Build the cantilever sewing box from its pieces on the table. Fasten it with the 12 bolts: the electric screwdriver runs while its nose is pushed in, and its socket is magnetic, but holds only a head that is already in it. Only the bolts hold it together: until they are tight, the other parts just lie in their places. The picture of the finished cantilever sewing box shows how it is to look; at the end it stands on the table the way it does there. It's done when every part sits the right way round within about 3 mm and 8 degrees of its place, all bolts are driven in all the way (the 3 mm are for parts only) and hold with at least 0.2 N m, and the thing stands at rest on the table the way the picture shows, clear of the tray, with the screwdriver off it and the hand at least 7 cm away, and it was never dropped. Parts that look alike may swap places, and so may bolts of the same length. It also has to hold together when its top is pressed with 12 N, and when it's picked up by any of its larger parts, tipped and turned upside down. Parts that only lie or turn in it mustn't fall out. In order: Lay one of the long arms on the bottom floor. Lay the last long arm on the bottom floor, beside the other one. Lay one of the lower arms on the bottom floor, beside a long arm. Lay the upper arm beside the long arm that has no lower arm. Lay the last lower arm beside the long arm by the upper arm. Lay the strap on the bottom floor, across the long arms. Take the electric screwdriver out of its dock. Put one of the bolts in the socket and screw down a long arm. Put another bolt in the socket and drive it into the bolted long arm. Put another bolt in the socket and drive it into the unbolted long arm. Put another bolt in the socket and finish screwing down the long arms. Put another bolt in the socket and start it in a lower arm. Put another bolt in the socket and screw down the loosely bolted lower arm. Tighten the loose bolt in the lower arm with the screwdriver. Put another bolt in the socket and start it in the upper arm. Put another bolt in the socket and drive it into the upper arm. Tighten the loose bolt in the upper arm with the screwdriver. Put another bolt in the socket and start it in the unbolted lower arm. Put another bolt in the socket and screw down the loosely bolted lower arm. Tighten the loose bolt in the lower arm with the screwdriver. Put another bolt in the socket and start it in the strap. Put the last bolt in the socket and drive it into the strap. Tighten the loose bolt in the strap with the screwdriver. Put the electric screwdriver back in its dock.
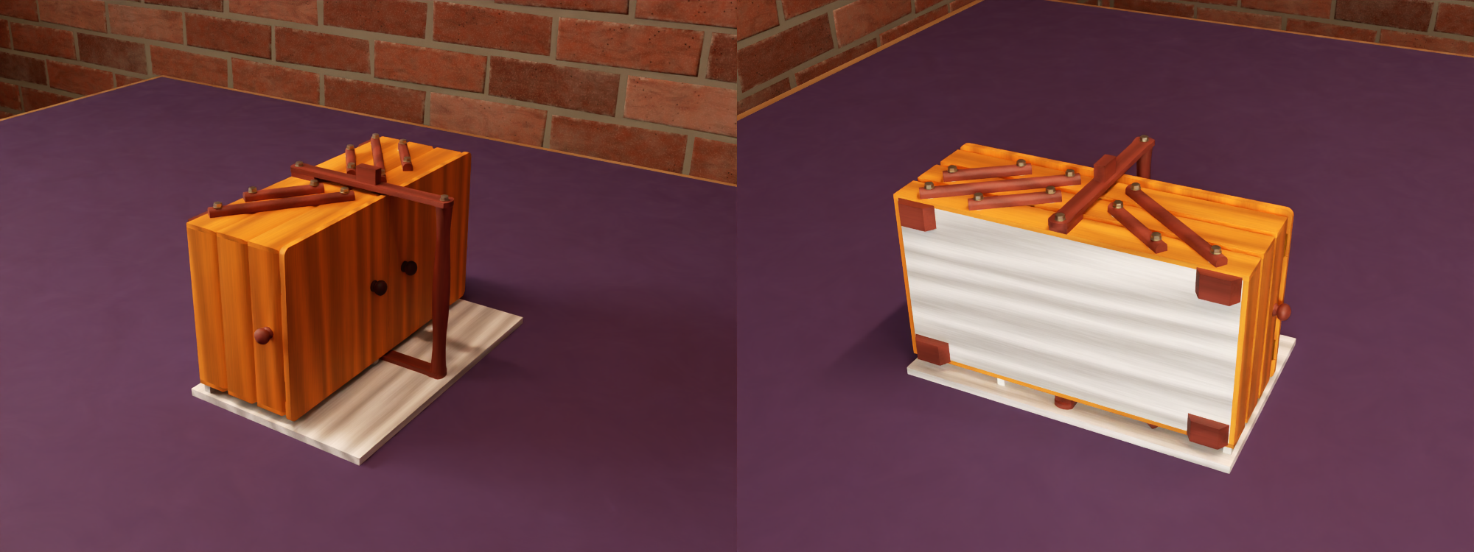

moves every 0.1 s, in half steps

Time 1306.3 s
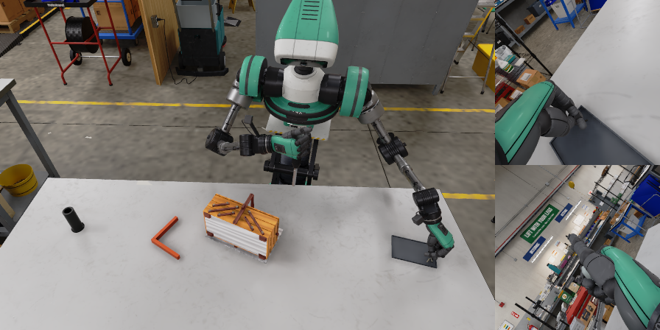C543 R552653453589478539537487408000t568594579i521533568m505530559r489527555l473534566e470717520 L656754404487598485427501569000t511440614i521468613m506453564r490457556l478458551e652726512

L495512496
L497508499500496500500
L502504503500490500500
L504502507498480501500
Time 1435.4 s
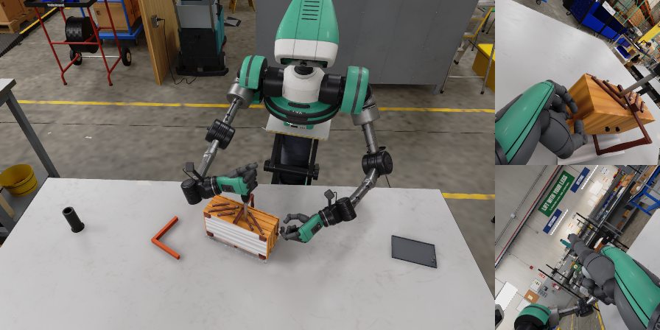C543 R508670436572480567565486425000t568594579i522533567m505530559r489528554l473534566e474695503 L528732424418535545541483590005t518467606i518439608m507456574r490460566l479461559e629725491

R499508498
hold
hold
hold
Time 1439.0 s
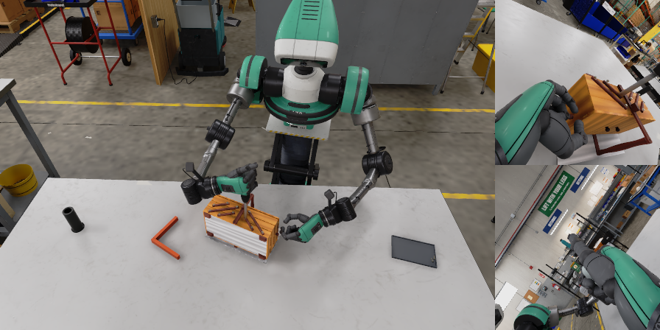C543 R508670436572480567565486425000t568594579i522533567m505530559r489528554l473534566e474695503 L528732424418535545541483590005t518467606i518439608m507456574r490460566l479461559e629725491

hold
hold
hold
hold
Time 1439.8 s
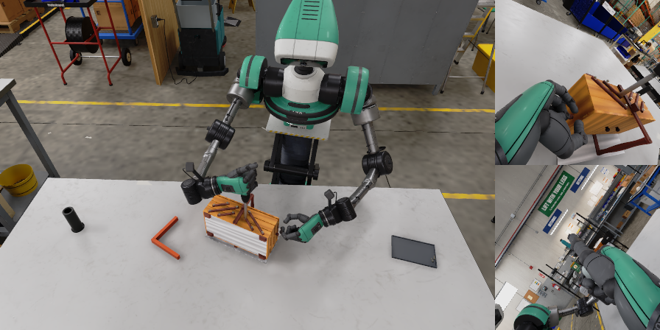C543 R508670436572480567565486425000t568594579i522533567m505530559r489528554l473534566e474695503 L528732424418535545541483590005t518467606i518439608m507456574r490460566l479461559e629725491

hold
hold
hold
hold
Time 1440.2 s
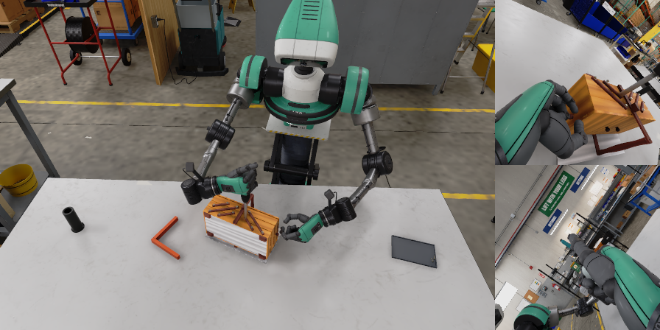C543 R508670436572480567565486425000t568594579i522533567m505530559r489528554l473534566e474695503 L528732424418535545541483590005t518467606i518439608m507456574r490460566l479461559e629725491

hold
hold
hold
hold
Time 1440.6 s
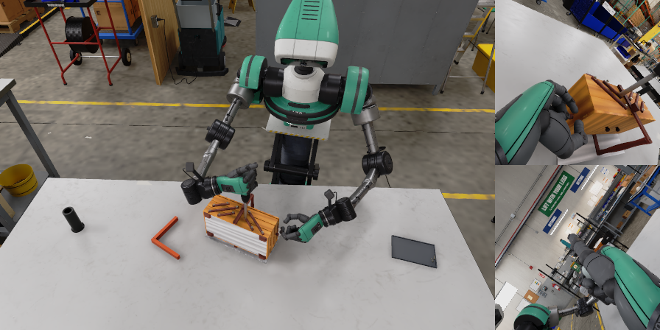C543 R508670436572480567565486425000t568594579i522533567m505530559r489528554l473534566e474695503 L528732424418535545541483590005t518467606i518439608m507456574r490460566l479461559e629725491

hold
hold
hold
hold
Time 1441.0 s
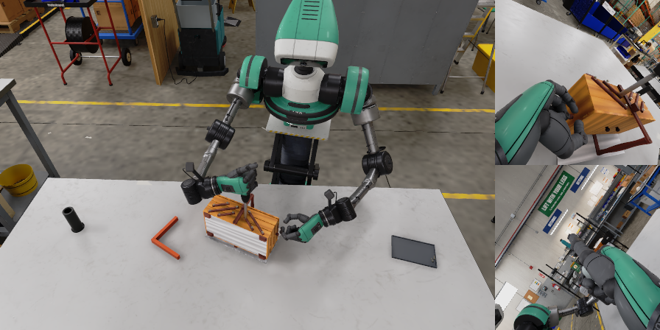C543 R508670436572480567565486425000t568594579i522533567m505530559r489528554l473534566e474695503 L528732424418535545541483590005t518467606i518439608m507456574r490460566l479461559e629725491

hold
hold
hold
hold
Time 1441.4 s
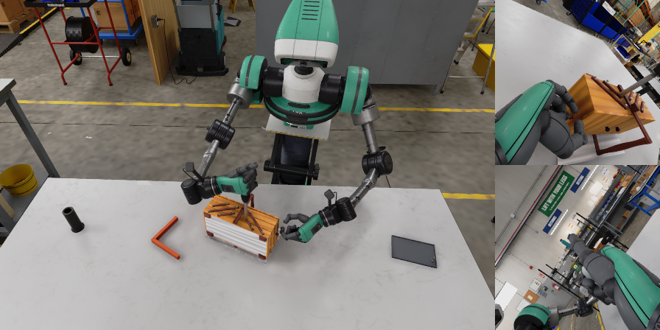C543 R508670436572480567565486425000t568594579i522533567m505530559r489528554l473534566e474695503 L528732424418535545541483590005t518467606i518439608m507456574r490460566l479461559e629725491

hold
hold
hold
hold
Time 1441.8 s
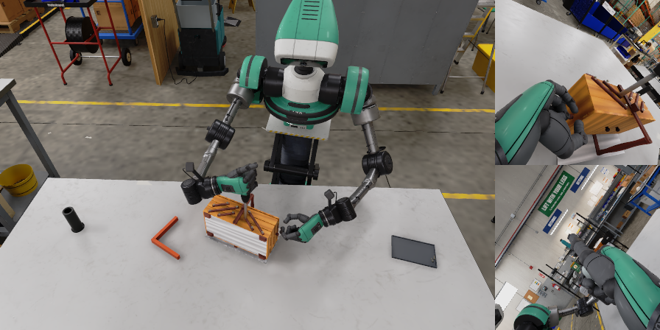C543 R508670436572480567565486425000t568594579i522533567m505530559r489528554l473534566e474695503 L528732424418535545541483590005t518467606i518439608m507456574r490460566l479461559e629725491

hold
hold
hold
hold
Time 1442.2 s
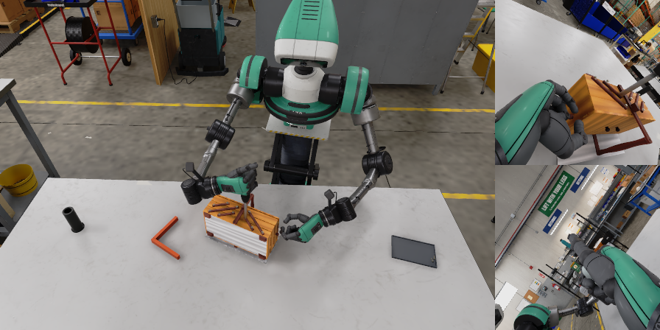C543 R508670436572480567565486425000t568594579i522533567m505530559r489528554l473534566e474695503 L528732424418535545541483590005t518467606i518439608m507456574r490460566l479461559e629725491

hold
hold
hold
hold
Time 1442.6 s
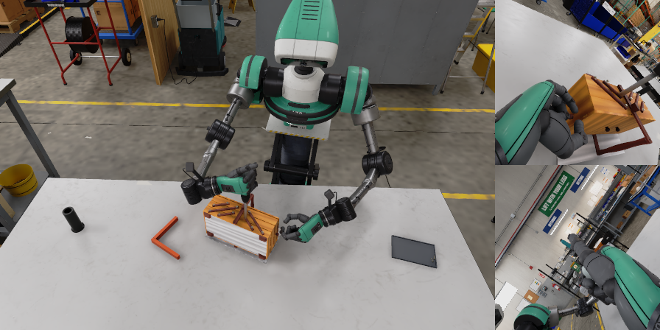C543 R508670436572480567565486425000t568594579i522533567m505530559r489528554l473534566e474695503 L528732424418535545541483590005t518467606i518439608m507456574r490460566l479461559e629725491

hold
hold
hold
hold
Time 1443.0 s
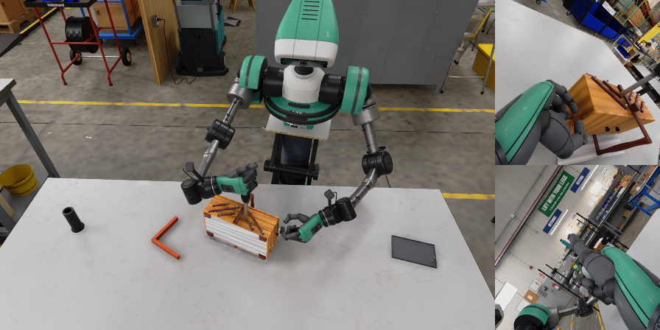C543 R508670436572480567565486425000t568594579i522533567m505530559r489528554l473534566e474695503 L528732424418535545541483590005t518467606i518439608m507456574r490460566l479461559e629725491

hold
hold
hold
hold
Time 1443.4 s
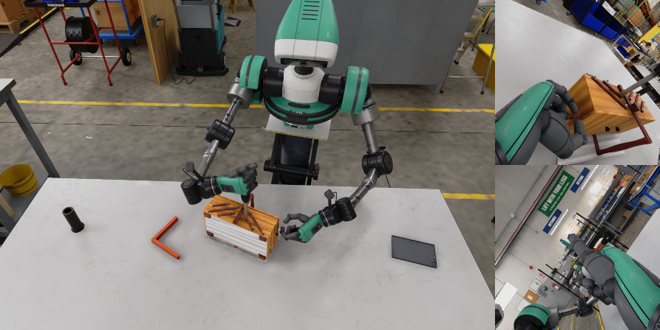C543 R508670436572480567565486425000t568594579i522533567m505530559r489528554l473534566e474695503 L528732424418535545541483590005t518467606i518439608m507456574r490460566l479461559e629725491

hold
hold
hold
hold
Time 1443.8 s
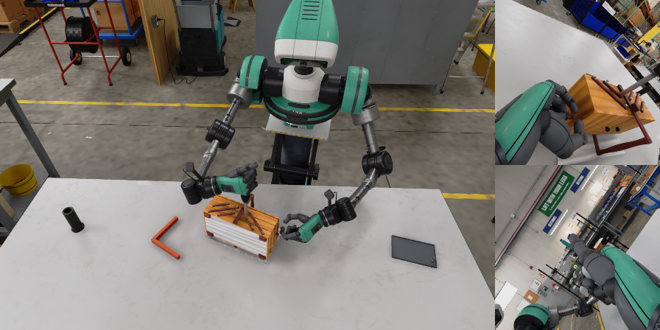C543 R508670436572480567565486425000t568594579i522533567m505530559r489528554l473534566e474695503 L528732424418535545541483590005t518467606i518439608m507456574r490460566l479461559e629725491

hold
hold
hold
hold
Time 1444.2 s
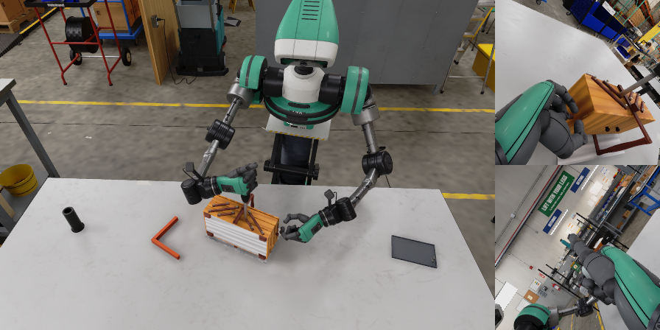C543 R508670436572480567565486425000t568594579i522533567m505530559r489528554l473534566e474695503 L528732424418535545541483590005t518467606i518439608m507456574r490460566l479461559e629725491

hold
hold
hold
hold
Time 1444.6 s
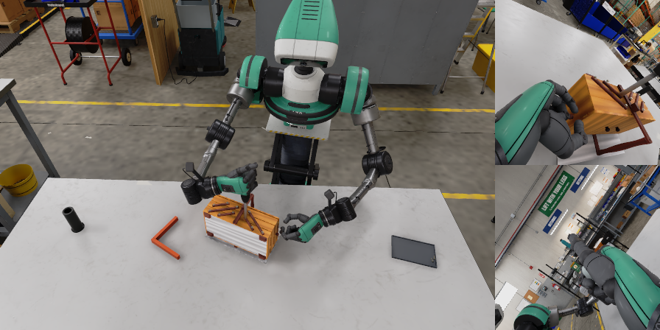C543 R508670436572480567565486425000t568594579i522533567m505530559r489528554l473534566e474695503 L528732424418535545541483590005t518467606i518439608m507456574r490460566l479461559e629725491

hold
hold
hold
hold
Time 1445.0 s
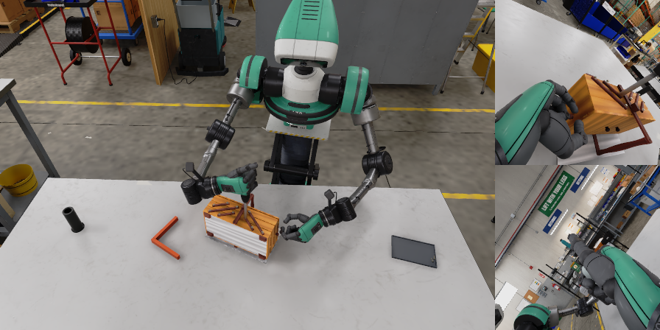C543 R508670436572480567565486425000t568594579i522533567m505530559r489528554l473534566e474695503 L528732424418535545541483590005t518467606i518439608m507456574r490460566l479461559e629725491

hold
hold
hold
hold
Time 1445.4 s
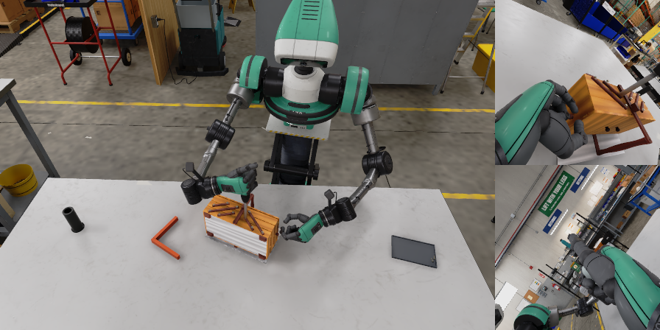C543 R508670436572480567565486425000t568594579i522533567m505530559r489528554l473534566e474695503 L528732424418535545541483590005t518467606i518439608m507456574r490460566l479461559e629725491

hold
hold
hold
hold
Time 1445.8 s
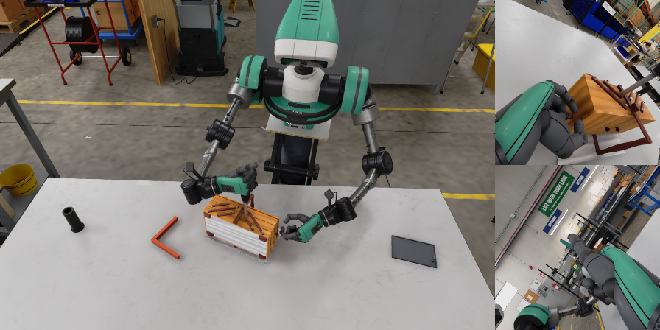C543 R508670436572480567565486425000t568594579i522533567m505530559r489528554l473534566e474695503 L528732424418535545541483590005t518467606i518439608m507456574r490460566l479461559e629725491

hold
hold
hold
hold
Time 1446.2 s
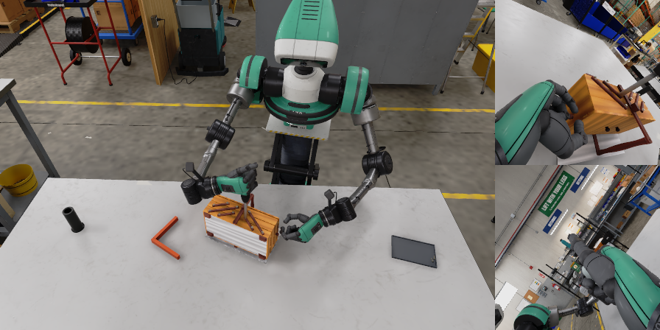C543 R508670436572480567565486425000t568594579i522533567m505530559r489528554l473534566e474695503 L528732424418535545541483590005t518467606i518439608m507456574r490460566l479461559e629725491

hold
hold
hold
hold
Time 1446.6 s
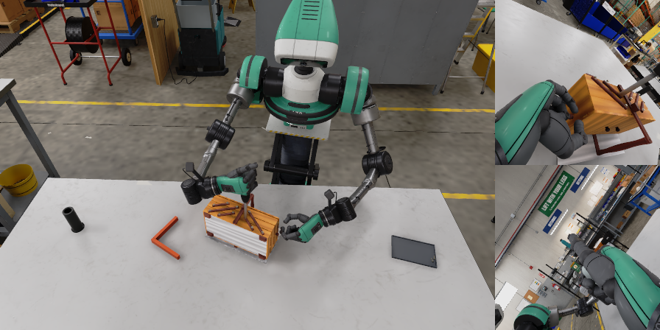C543 R508670436572480567565486425000t568594579i522533567m505530559r489528554l473534566e474695503 L528732424418535545541483590005t518467606i518439608m507456574r490460566l479461559e629725491

hold
hold
hold
hold
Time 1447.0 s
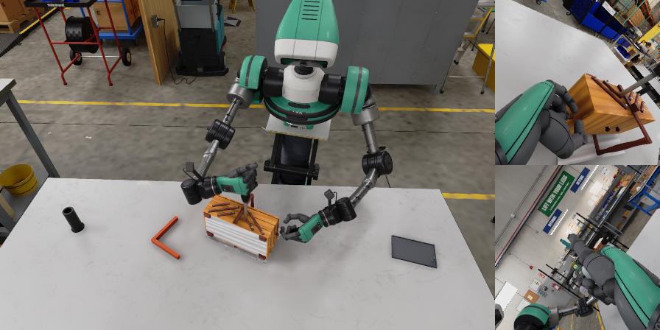C543 R508670436572480567565486425000t568594579i522533567m505530559r489528554l473534566e474695503 L528732424418535545541483590005t518467606i518439608m507456574r490460566l479461559e629725491

hold
hold
hold
hold
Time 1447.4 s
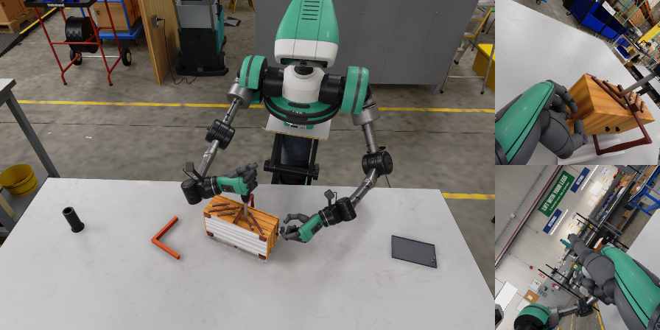C543 R508670436572480567565486425000t568594579i522533567m505530559r489528554l473534566e474695503 L528732424418535545541483590005t518467606i518439608m507456574r490460566l479461559e629725491

hold
hold
hold
hold
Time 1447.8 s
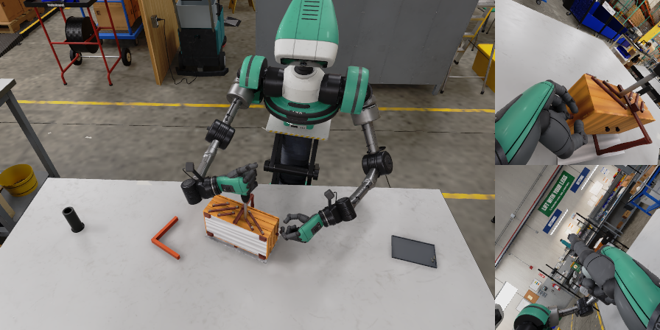C543 R508670436572480567565486425000t568594579i522533567m505530559r489528554l473534566e474695503 L528732424418535545541483590005t518467606i518439608m507456574r490460566l479461559e629725491

hold
hold
hold
R499506498
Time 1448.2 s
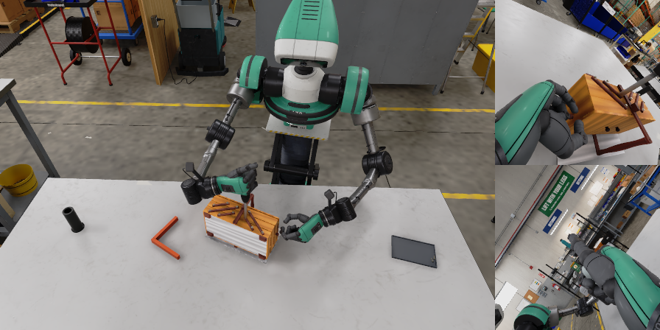C543 R508670436572480567565486425000t568594579i522533567m505530559r489528554l473534566e474695503 L528732424418535545541483590005t518467606i518439608m507456574r490460566l479461559e629725491

R499504498
R499502498
R500498500
R500494500
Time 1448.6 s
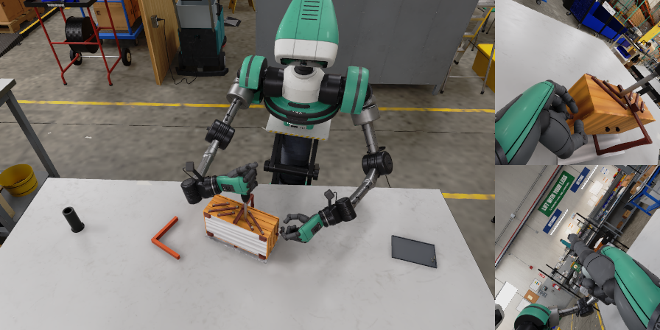C543 R508669436572480567565486425000t568594579i522533567m505530559r489528554l473534566e473695503 L528732424418535545541483590005t518467606i518439608m507456574r490460566l479461559e629725491

R500492500
R500488500
R500486500
R503484498500504500500
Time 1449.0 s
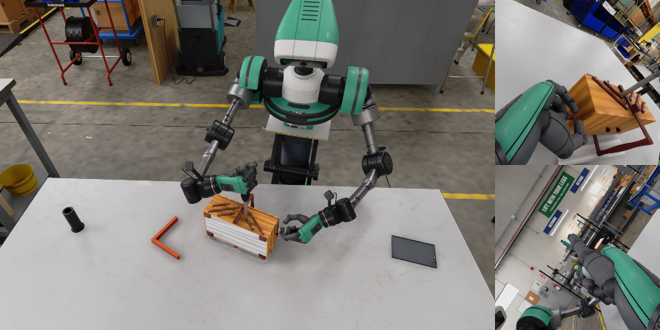C543 R507667436572478566565487425000t568594579i522533567m505530559r489528554l473534566e473695503 L528732423418535545541483590005t518467606i518439608m507456574r490460566l479461559e629725491

R507490489500512500500
R513494475500522500500
R519492462500532500500
R522492456500538500500e487526517
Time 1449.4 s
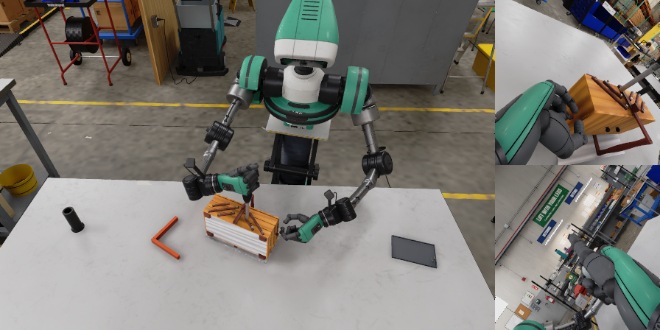C543 R510666432578478558557486419000t568594579i522533567m505530559r489528554l473534566e473698505 L528732424418535545541483590005t518467606i518439608m507456574r490460566l479461559e629725491

R523490453498540501500
R521494459498536501500
R517498471500528500500
R510502482501518502500
